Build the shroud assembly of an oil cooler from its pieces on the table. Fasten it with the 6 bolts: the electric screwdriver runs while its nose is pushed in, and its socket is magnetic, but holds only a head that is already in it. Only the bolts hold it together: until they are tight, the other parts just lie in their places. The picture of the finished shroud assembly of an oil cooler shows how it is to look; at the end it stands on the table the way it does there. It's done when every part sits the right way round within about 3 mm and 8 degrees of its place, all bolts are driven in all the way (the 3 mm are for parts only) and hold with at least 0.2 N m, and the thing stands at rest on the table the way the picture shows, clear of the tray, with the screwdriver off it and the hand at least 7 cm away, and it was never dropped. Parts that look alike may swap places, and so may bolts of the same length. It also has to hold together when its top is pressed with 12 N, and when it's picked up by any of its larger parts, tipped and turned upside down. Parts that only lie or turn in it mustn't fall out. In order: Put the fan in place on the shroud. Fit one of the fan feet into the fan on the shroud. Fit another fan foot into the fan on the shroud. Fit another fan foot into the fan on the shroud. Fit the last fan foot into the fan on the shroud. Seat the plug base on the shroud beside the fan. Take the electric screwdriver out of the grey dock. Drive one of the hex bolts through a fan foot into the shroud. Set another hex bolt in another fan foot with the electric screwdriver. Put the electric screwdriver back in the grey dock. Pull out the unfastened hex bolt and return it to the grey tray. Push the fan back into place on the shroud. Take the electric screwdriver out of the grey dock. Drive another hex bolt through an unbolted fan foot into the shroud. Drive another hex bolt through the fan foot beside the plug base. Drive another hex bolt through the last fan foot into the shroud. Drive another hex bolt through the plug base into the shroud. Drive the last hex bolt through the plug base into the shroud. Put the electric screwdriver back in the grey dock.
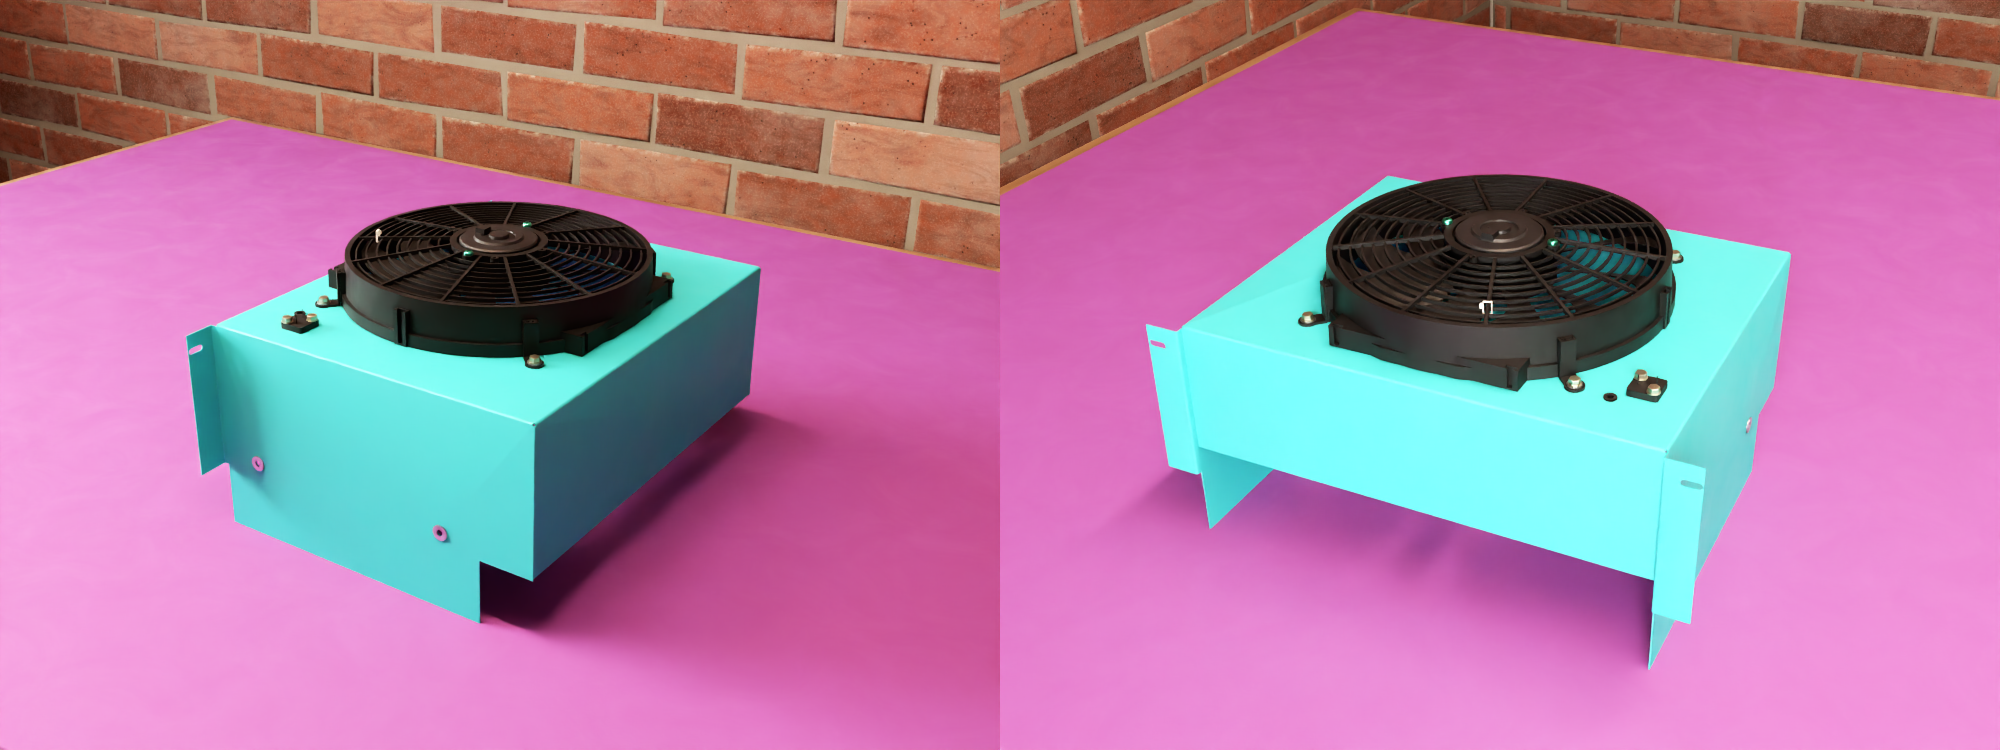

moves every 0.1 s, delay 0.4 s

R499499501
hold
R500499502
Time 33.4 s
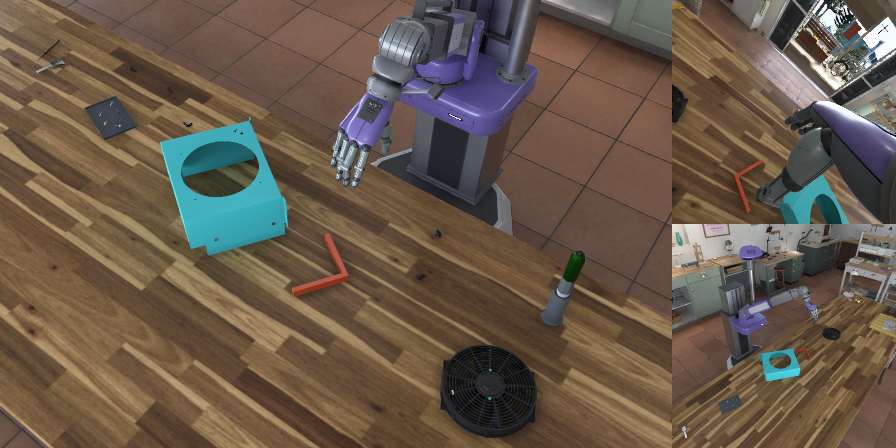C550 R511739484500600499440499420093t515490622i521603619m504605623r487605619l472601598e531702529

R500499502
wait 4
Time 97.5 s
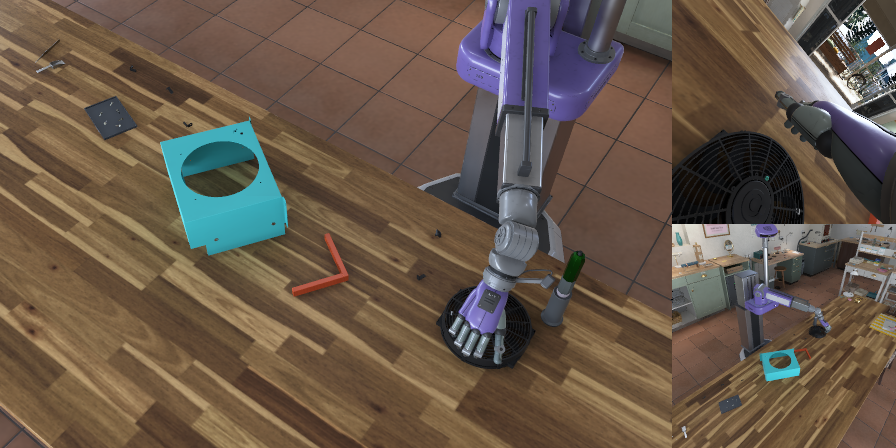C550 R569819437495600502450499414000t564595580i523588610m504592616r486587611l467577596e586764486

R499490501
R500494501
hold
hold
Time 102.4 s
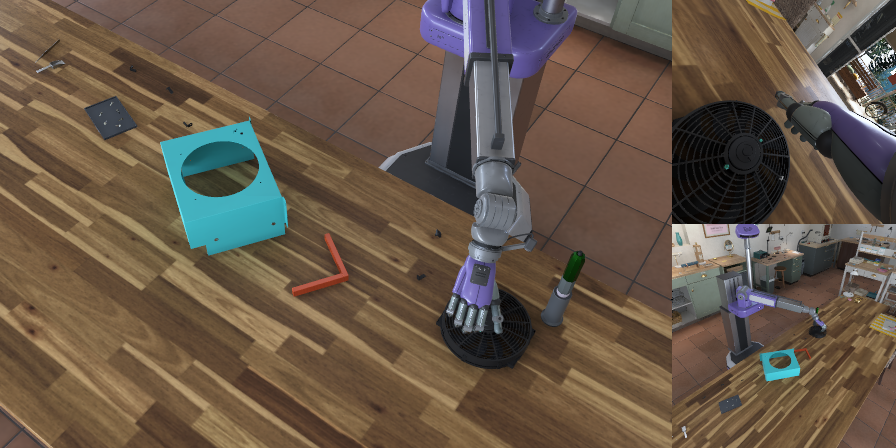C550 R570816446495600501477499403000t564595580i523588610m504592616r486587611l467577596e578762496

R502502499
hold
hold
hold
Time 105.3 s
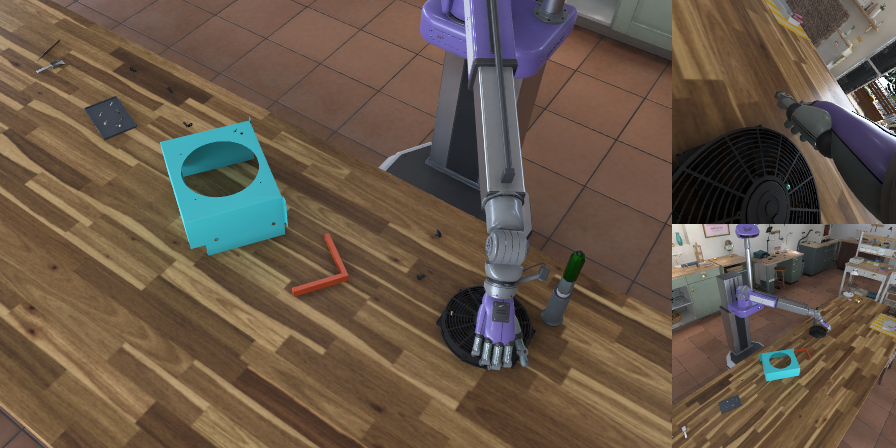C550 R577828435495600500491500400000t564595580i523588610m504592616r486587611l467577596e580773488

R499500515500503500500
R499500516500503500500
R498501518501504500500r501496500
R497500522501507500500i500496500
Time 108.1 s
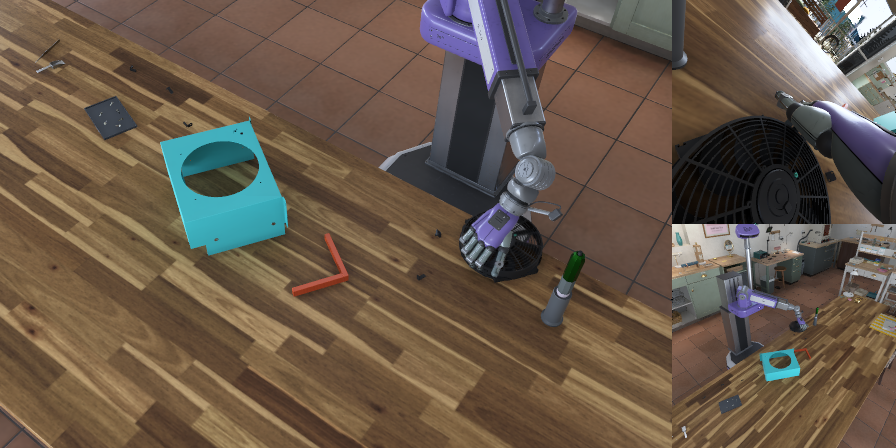C550 R585830499496600502424499435000t564595580i523589610m505592616r486588611l467577596e604772543

R491492494r501498500
R493484495i500501500r500501500
R497477498i500502500r500502500
R498474500r500502500
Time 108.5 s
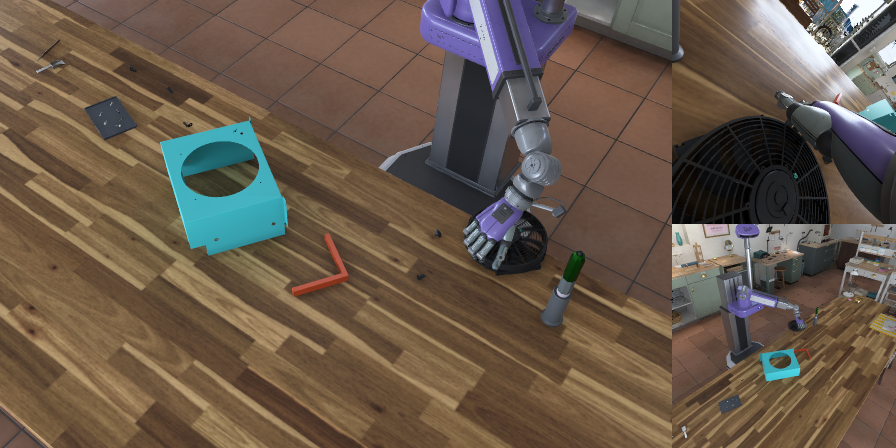C550 R586830502496600503420499440000t564595580i523587610m505592616r486586610l467577596e604772543

R499479501
R499489501
hold
hold
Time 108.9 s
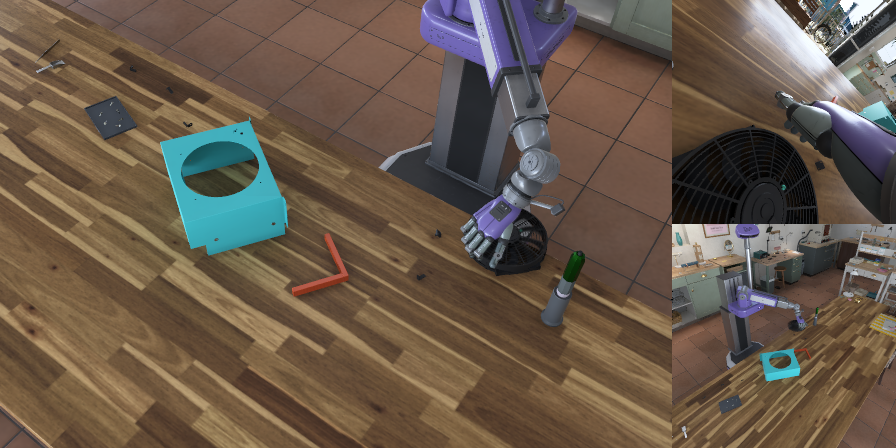C550 R584823500496600503420499440000t564595580i523588610m505592616r486586610l467577596e603765542

hold
hold
hold
hold
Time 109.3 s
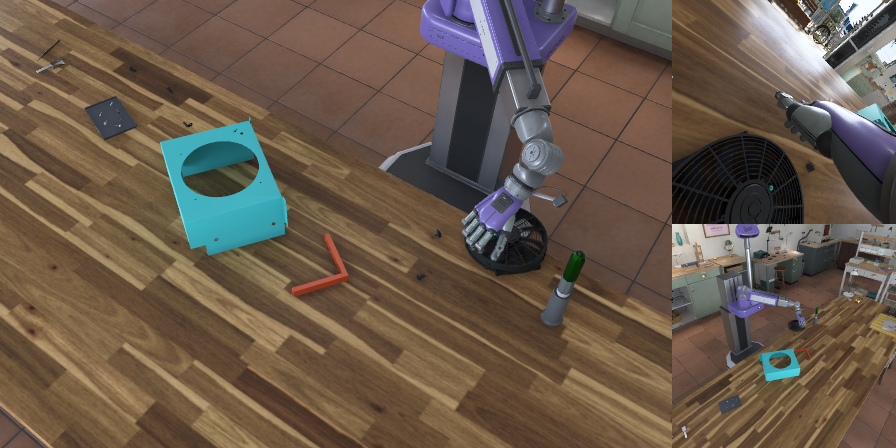C550 R584819500496600503420499440000t564595580i523588610m505592616r486586610l467577596e603763542

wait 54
R500497501
R500493501
R500489501
R500488500
R500489500
R499493501
hold
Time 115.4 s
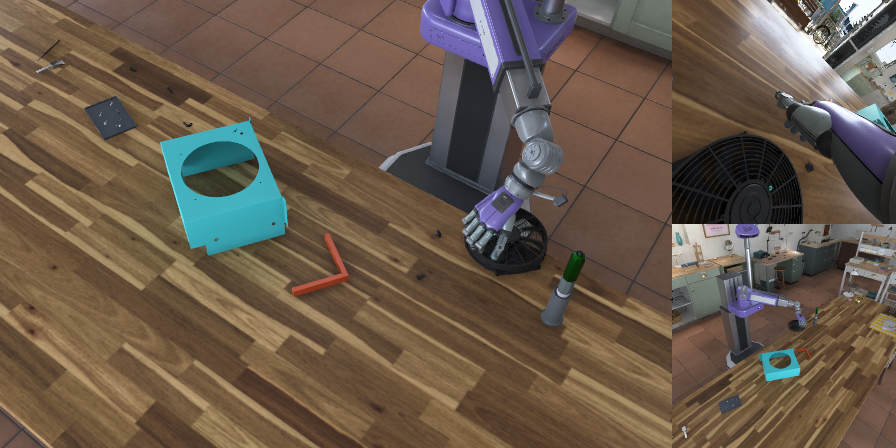C550 R584817500496600503420499440000t564595580i523588610m505592616r486586610l467577596e603761542

hold
hold
hold
B500498500
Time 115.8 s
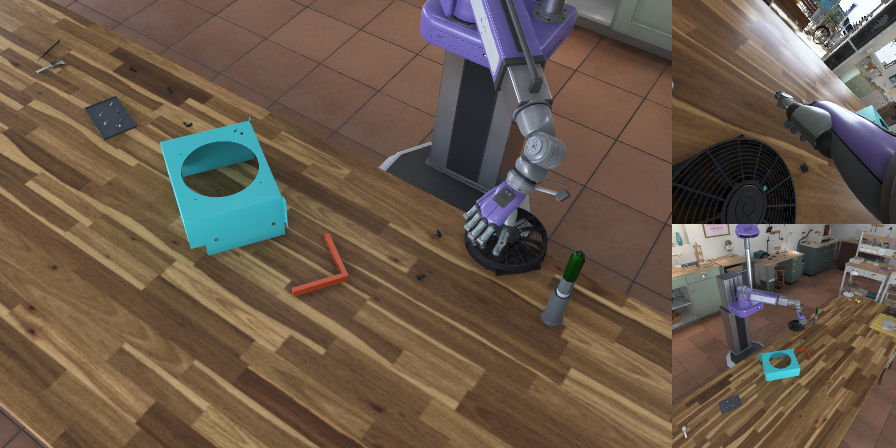C550 R584814500496600503420499440000t564595580i523588610m505592616r486586610l467577596e603759542

B500488500
B500473500
B500459500
B500452500
B500451500
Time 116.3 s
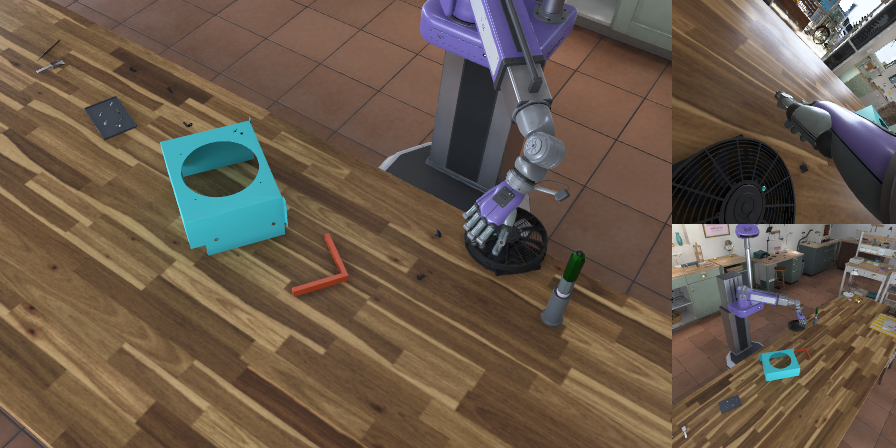C550 R583814501496600503420499440000t564595580i523588610m505592616r486586610l467577596e601759543

B500456500
B500468500
B500484500
hold
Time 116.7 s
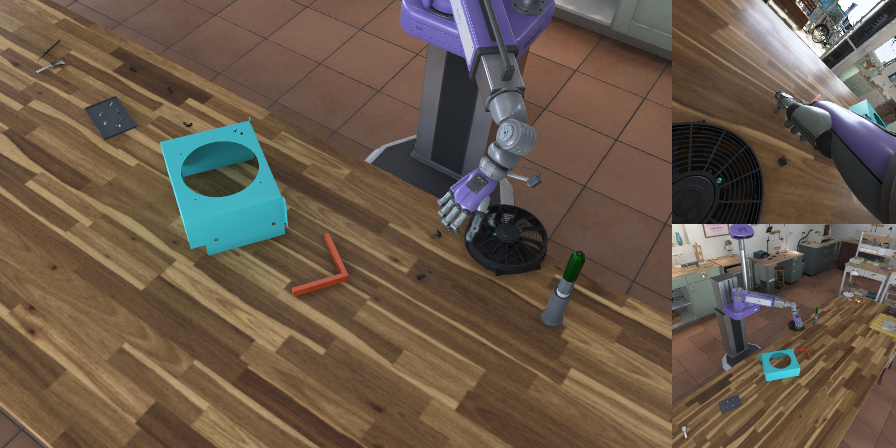C550 R566814513496600503420499440000t564595580i523588610m505592616r486586610l467577596e585759555

R502500499
hold
hold
hold
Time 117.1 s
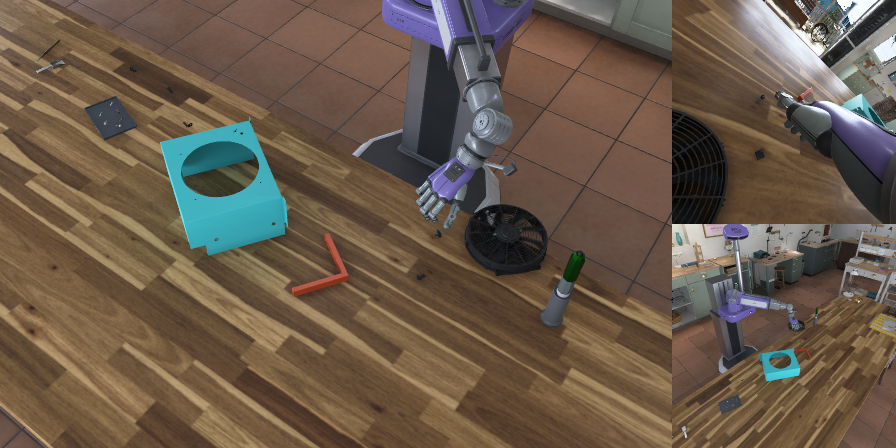C550 R560814518497600503420499440000t564595580i523588610m505592616r486586610l467577596e579759560

hold
hold
hold
hold
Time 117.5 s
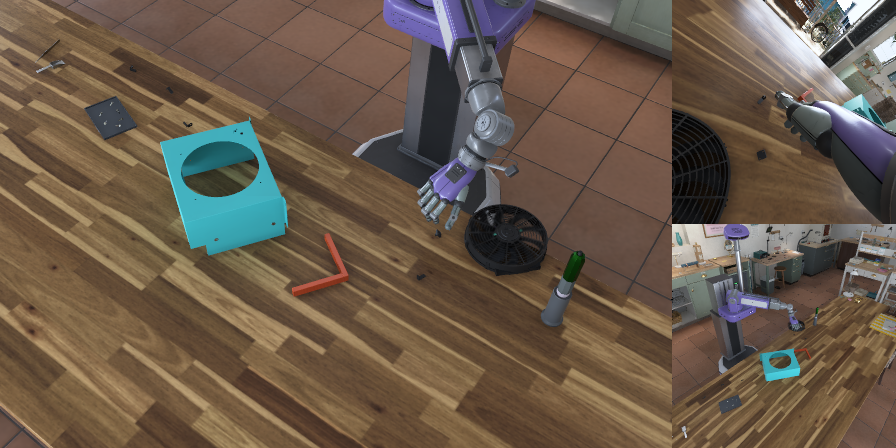C550 R560814518496600503420499440000t564595580i523588610m505592616r486586610l467577596e579759560

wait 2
Rt503497501i500501501m500501500
Rt511478514i499506506m500503502r500502502l500501501
Rt505447532i498511509m499506504r500507506l501505504
Rt477422540i498510508m499510506r500519507l502515505
Rt443417527i499506504m499509505r501520504l503521502
Rt448449512r501510503l503519498
Rt471476500i500503500l503508498
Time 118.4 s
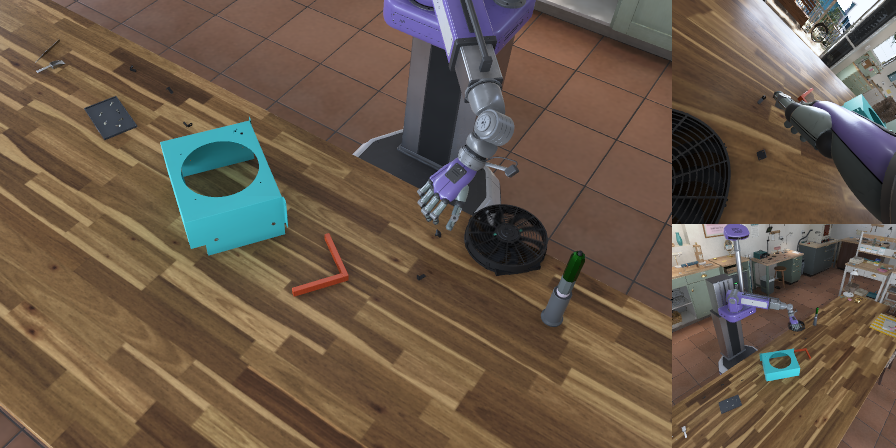C550 R560814518496600503420499440000t572583589i523592614m505595617r486588612l467577596e579759560

Rt490489497l502502499
Rt495493497l501501500
Rt495496498l501501500
Rt498499499l500501500
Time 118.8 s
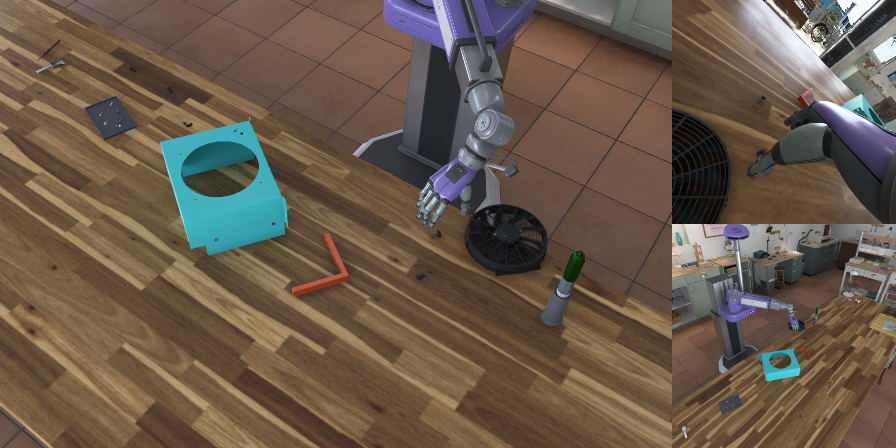C550 R560814518496600503420499440090t522498625i522601620m504605623r487607619l471600599e579759560

hold
hold
hold
hold
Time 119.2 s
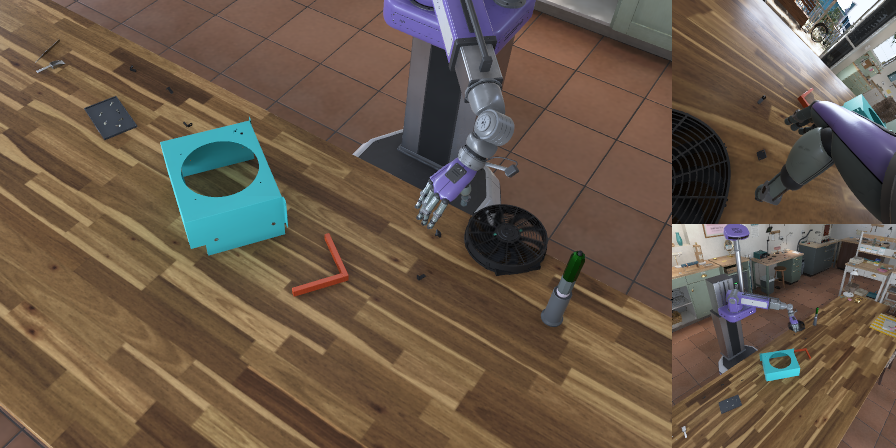C550 R560814518496600503420499440093t515491622i522603619m504605623r487606620l472601599e579759560

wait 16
R500499502500499501500t500502500i500498501m500498500r500498500l500498501
R502500505502496504500t500506500i500495502m500494500r500494500l500496502
R505500508504493507500t500509500i499492502m500491500r500491500l500494503
R507500511506490510500t500510500i499491503m500490500r500490500l500494503
R508501512507488512500t500511500i500490502m500489500r500490500
R509501513507488512500t500511500i500492502m500489500r500490500l501495502
R509501513508488512500t500510500i500492501m500490500r500490500l501493503
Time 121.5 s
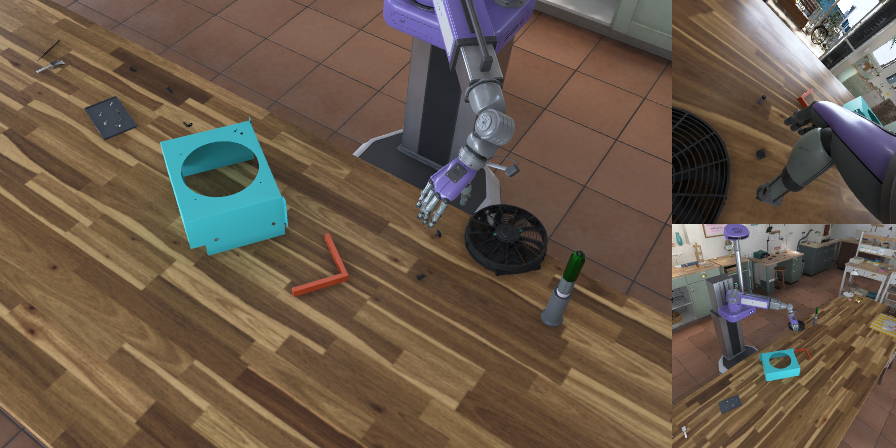C550 R560814519492600505422497437091t515495622i522600620m504601623r487601620l472598600e581760561

R509501514508488513500i500493500m500495500r500497500l501493503
R509502513508487513500t500501500i500496500m500497500r500497500l500494502
R509502513508487513500t500498500i500498500m500498500r500498500l500498501
R509502513508488512500t500499500i500499500l500498501
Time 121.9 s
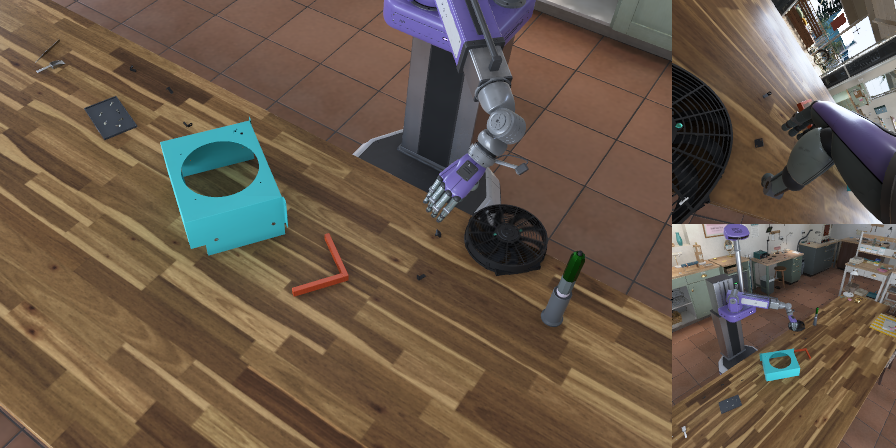C550 R564814524474596512435492425065t515508622i521588623m504587623r487588620l472592603e588762566

R509502514508488512500
R509502514508488513500t500507499i500495500m500497499
R509502514508488513500t500501500i500501500m500501500
R509503514508488513500t500501500i500501500m500501500
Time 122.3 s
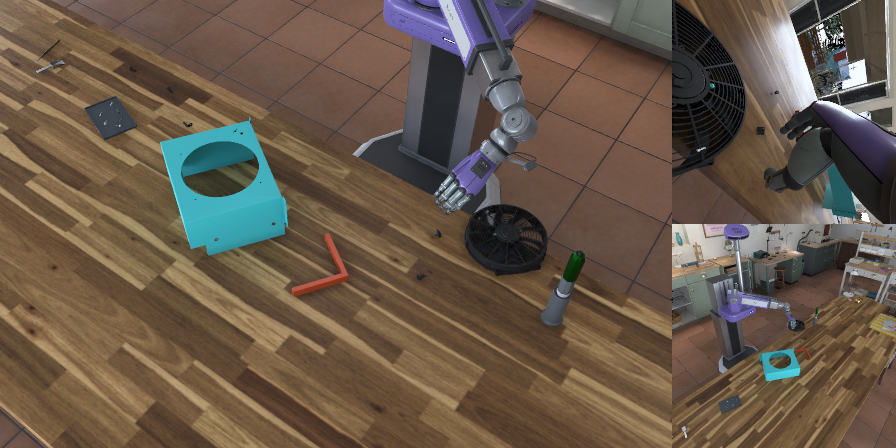C550 R567815529454587516451491413057t515510622i521583623m504583623r487584620l472585605e595766571

R509503513508488513500
R509503513508488513500
R508503513508489512500
R508503513508489512500
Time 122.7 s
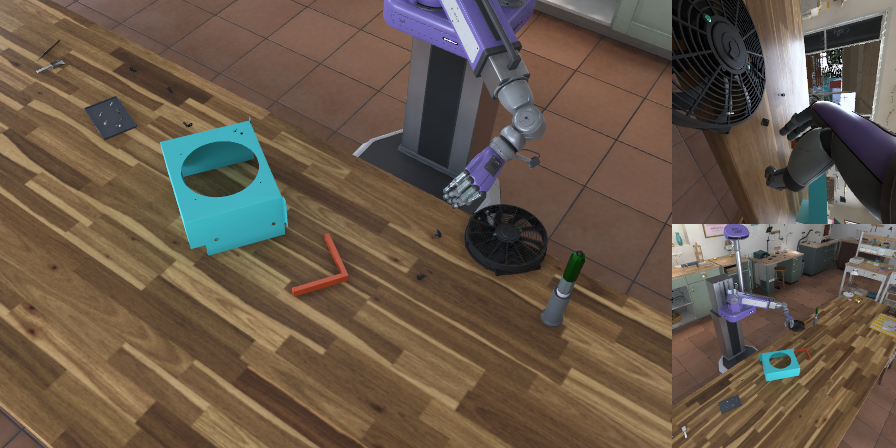C550 R570816535436575516469494405053t515514622i521581623m504582623r487583620l472584606e601770577

R508503512508489513500
R508503512508489513500
R509503512508489513500
R508503511508489513500
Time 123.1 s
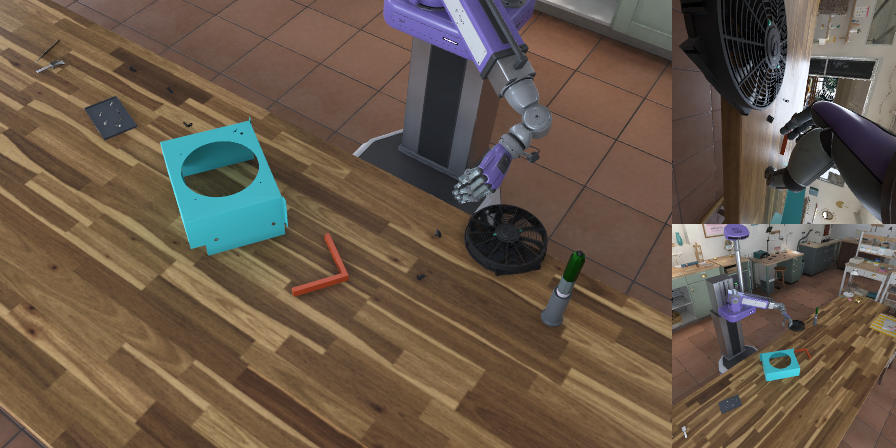C550 R574817540421560512486501401054t515513622i521582623m504582623r487583620l472584606e606775584

R509504512508488514500
R508504511508489513500
R508504511508489513500
R508504510508489514500
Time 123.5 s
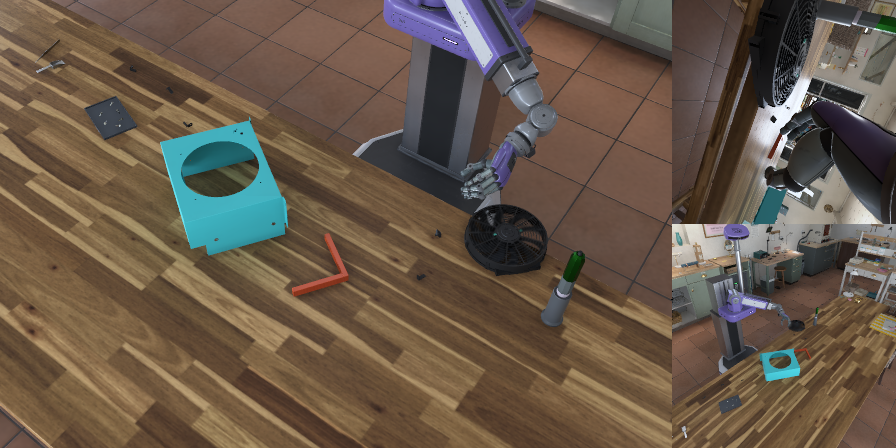C550 R577818544409542504501512401054t515513622i521582623m504582623r487583620l472584606e610780591

R508505510508489514500
R507505509508490514500
R507505509508490513500
R507506508508490514500
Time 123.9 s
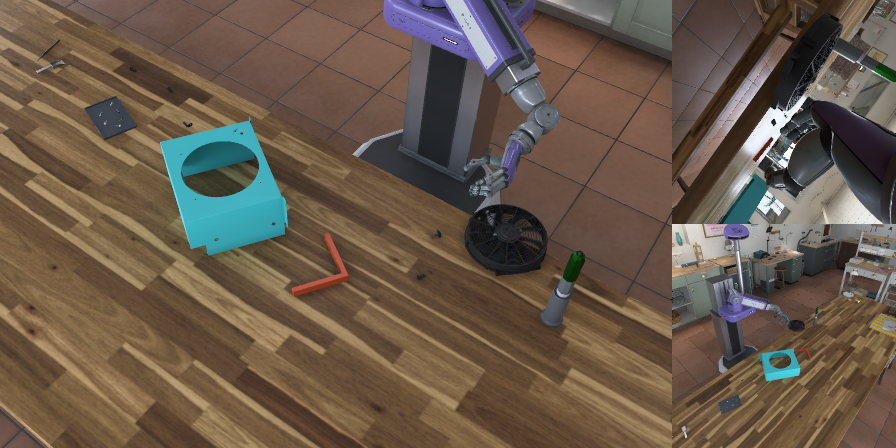C550 R581819548403524492514525404054t515513622i521582623m504582623r487583620l472584606e613786598

R508506507508490514500
R507507506508490514500
R507506505508490514500
R506506505507490514500
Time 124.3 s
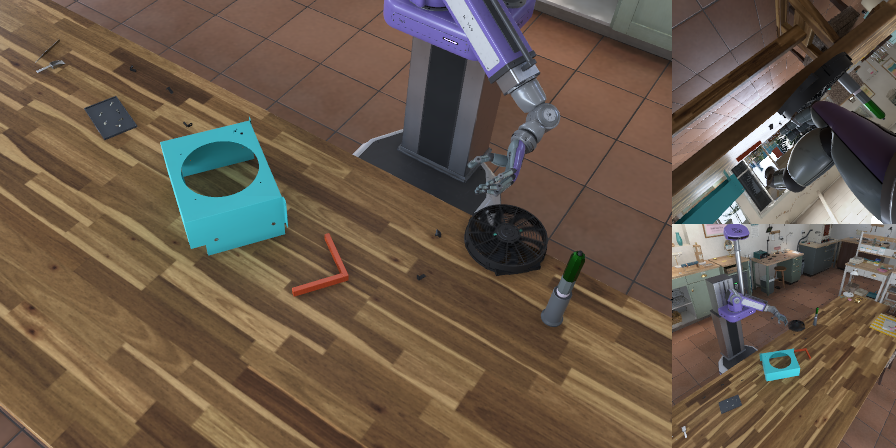C550 R585820552403505478522540411054t515513622i521582623m504582623r487583620l472584606e615791604

R507506504507490515500
R507507503508490515500
R506507502508491515500
R505506501507491515500
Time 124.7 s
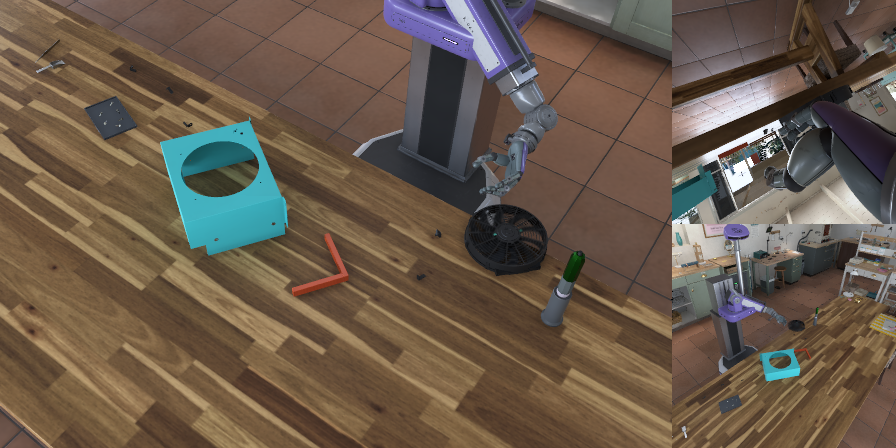C550 R588823553408488464525554420054t515513622i521582623m504582623r487583620l472584606e616797609

R506506500507491515500
R506506500507491515500
R506506499507491515500
R505505498507491516500
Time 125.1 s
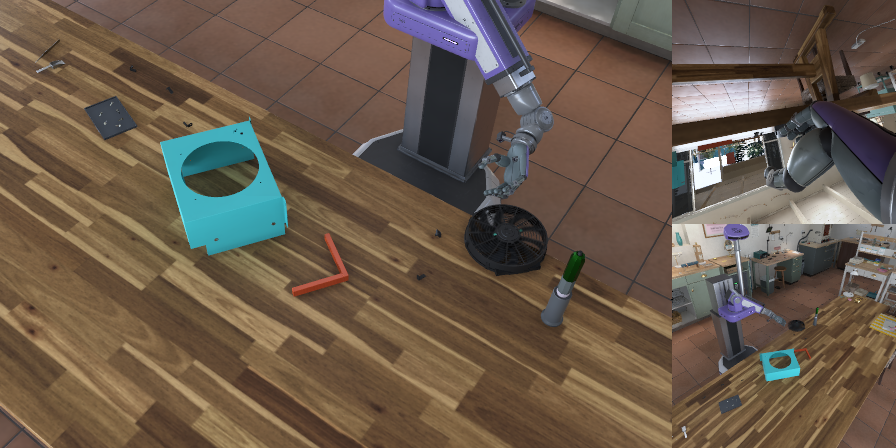C550 R592825554418474449522568430054t515513622i521582623m504582623r487583620l472584606e616802613

R504505497507492516500
R504505496506492516500
R504505495506492516500
R503504495506492516500
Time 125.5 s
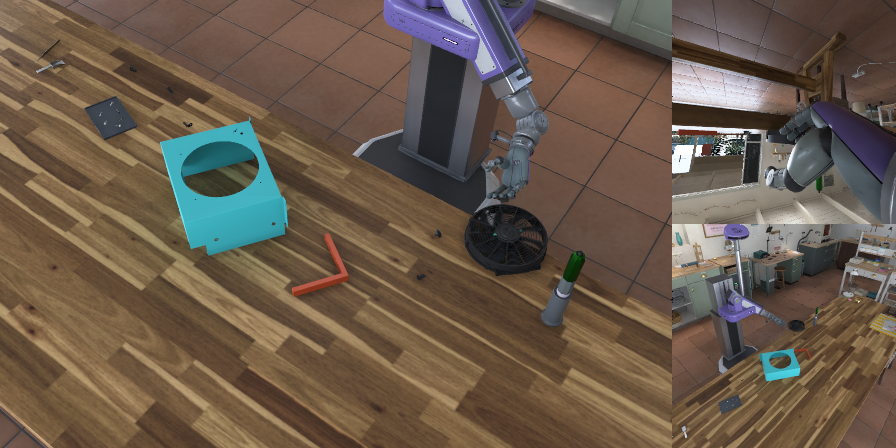C550 R595828553433463436514579440054t515513622i521582623m504582623r487583620l472584606e615806615

R502503494506493517500
R501502493505494516500
R500502494504495513500
R500501496503496509500
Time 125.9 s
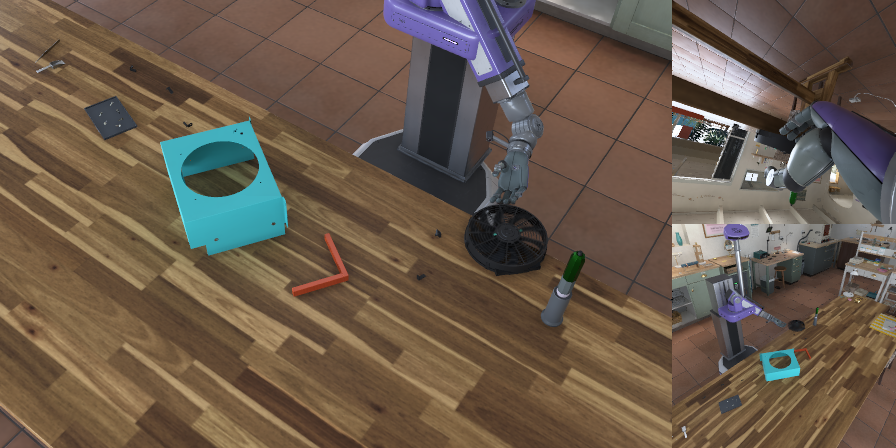C550 R598830551451456425501586449054t515513622i521582623m504582623r487583620l472584606e613810615

R500500498
hold
R499500500500500500500
hold
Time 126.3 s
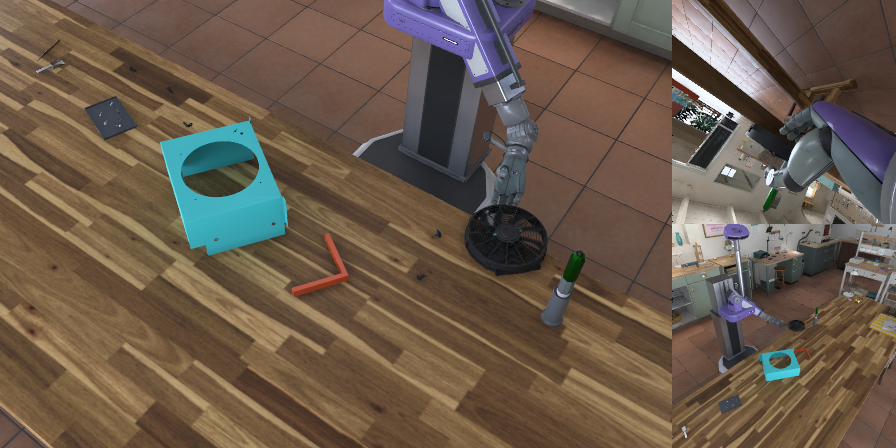C550 R599831548468452418486588454054t515513622i521582623m504582623r487583620l472584606e611812614

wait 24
R499499497
R499499489
R499500481
R498500477
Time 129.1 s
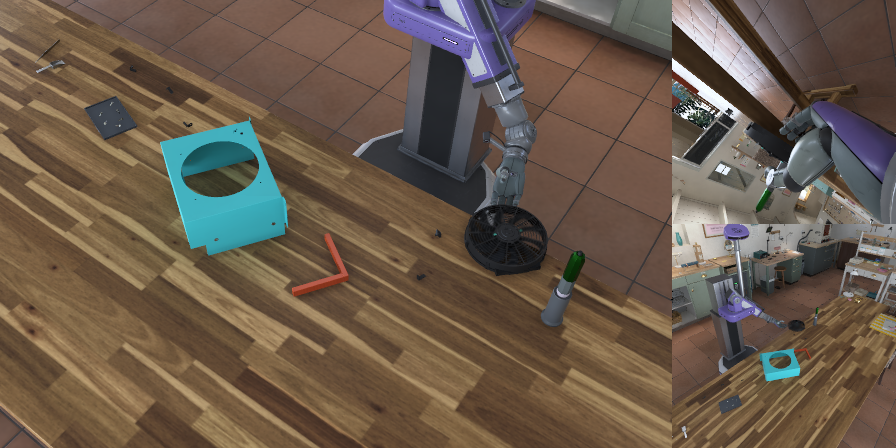C550 R599831547469452418484588455054t515513622i521582623m504582623r487583620l472584606e611812614

R498500477
R499500481500499501500
R499500486
R499500489
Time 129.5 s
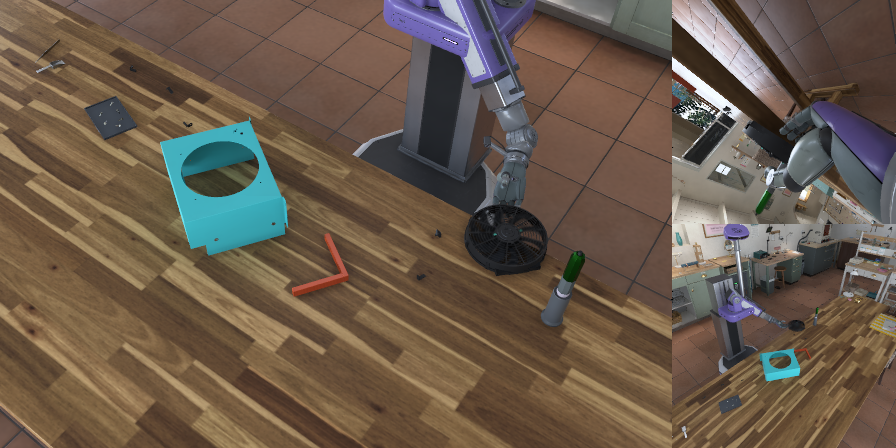C550 R599831540469452418484588455054t515513622i521582623m504582623r487583620l472584606e611813608

R499499492t500502500i500497500m500497500r500498500l500498501
R499498495t500504500i500495500m500495500r500496500l500495501
R499497498t500507500i500493500m500493500r500494500l500493501
R500497499t500509500i500491500m500491500r500491499l500492501
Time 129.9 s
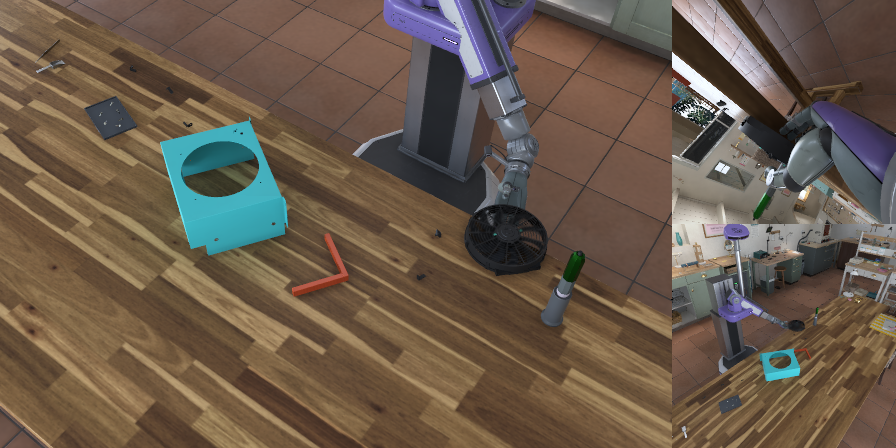C550 R599831533470452418484588455054t515513622i521582623m504582623r487583620l472584606e611814602

R500497498t500508500i500490500m500490500r500490499l500491501
R499497498t500506500i500489500m500489500r500489500l500490501
Rt500505500i500489499m500489500r500489500l500492500
R499498500t500507500i500494500m500495500r500493500
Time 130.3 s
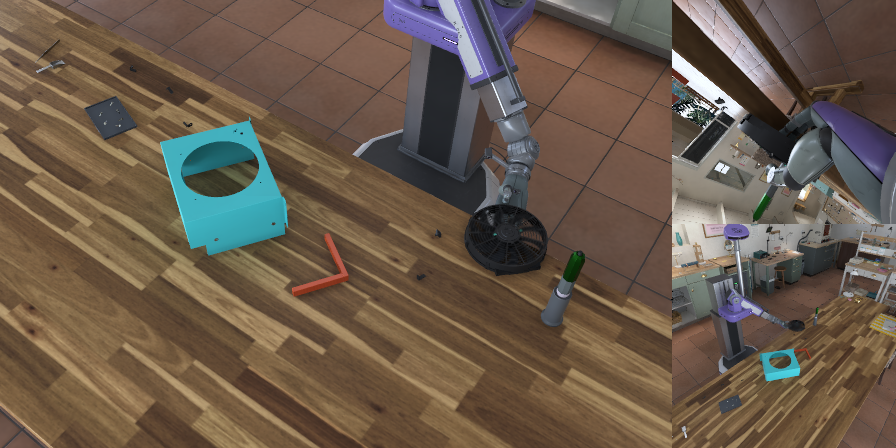C550 R599830532470452417484588455040t515520622i521574623m504575623r487577620l472577607e611813601

Rt500504500i500499500m500495500r500500499l500498500
Rt500505500i500501500m500495500r500501500l500496500
Rt500505500m500495500r500501500
Rt500506500m500495500l500495500
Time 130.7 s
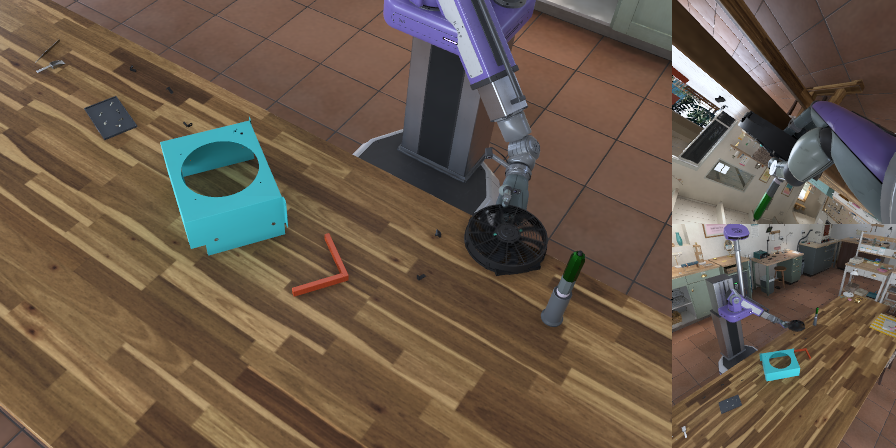C550 R599830531471452417484588455020t515527622i521563623m504562623r487565620l472566608e611813600

Rt499505500m500495500l500499500
Rt499500500m500495500l501501500
Rt501509496i500493499m500499499r500498499l501498500
Rt502520491i500487497m500497497r500497499
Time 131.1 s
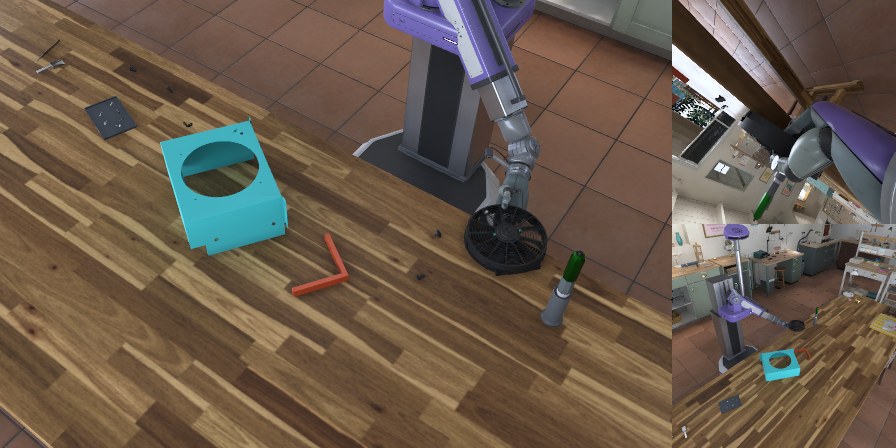C550 R599830531471452417484588455013t516533622i521565623m504557623r487567620l472563608e611813600

Rt504529485i499482495m500495496r501496499l500496500
Rt503525487l500495499
Ri499484495m500496498r501496499l500494499
Rt503525488m501498500r500496499l501496499
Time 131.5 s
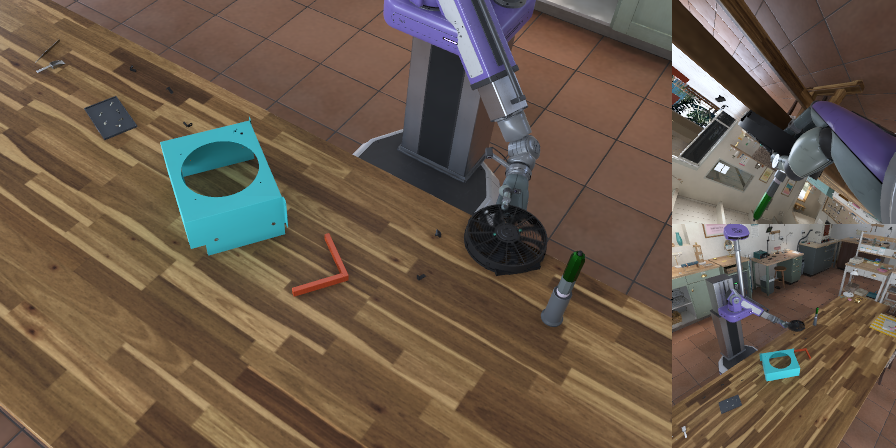C550 R599830531471452417484588455005t516537621i521562623m504553622r487566619l473562608e611813600

Rl500499500
hold
Rm500498499
R499496500l500497500
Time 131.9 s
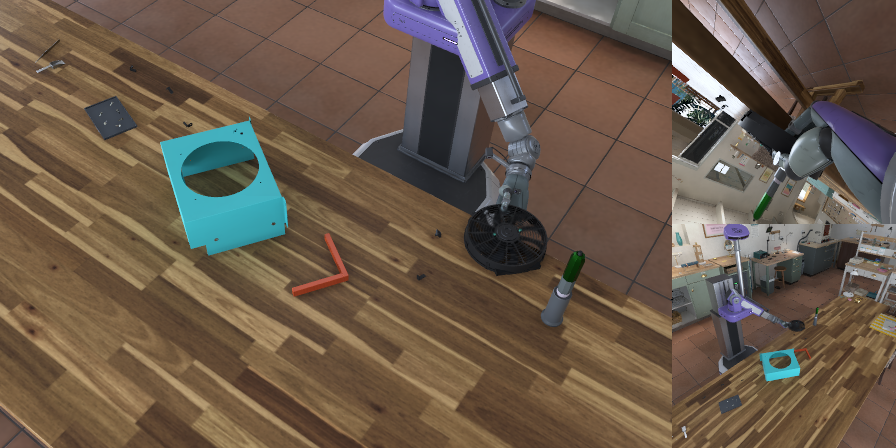C550 R599830531471452417484588455001t516538621i520560622m504549620r488565619l473560608e611813600

R499492500
R500486500l500496499
R500480500i500484495l500495499
R499475500i500483495l500497500
R499472501l500501500
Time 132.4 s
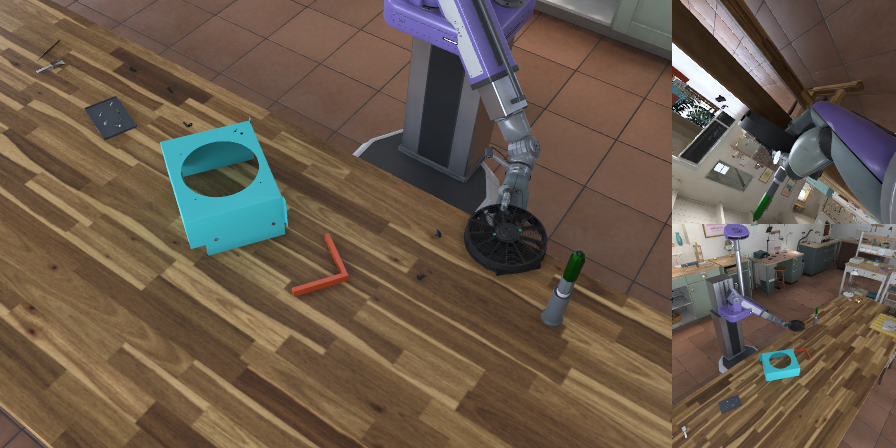C550 R599829531471452417484588455001t516539621i520561622m505549620r487565619l473561608e610811600

R500472501498500500500t501524488l500499500
R500474500i499484495l500496499
R499482500i499485495
R499491500
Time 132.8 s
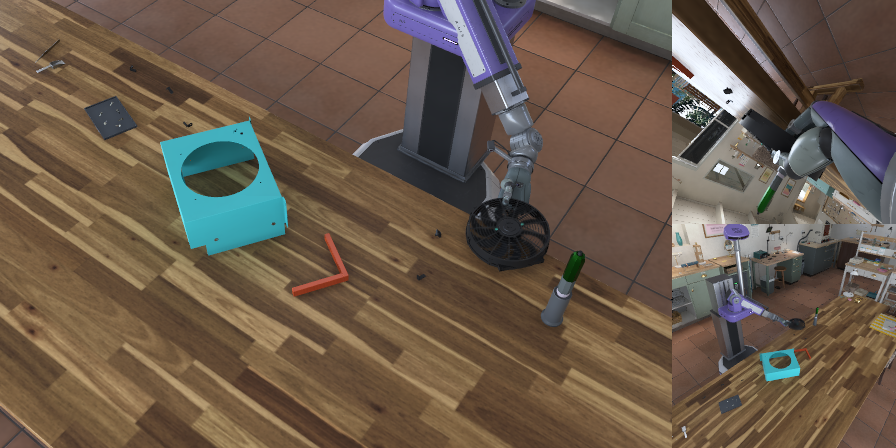C550 R598821531470453417484588456001t517538621i521561622m505549620r487564619l473560608e610803601

Ri500484495l500501500
hold
hold
hold
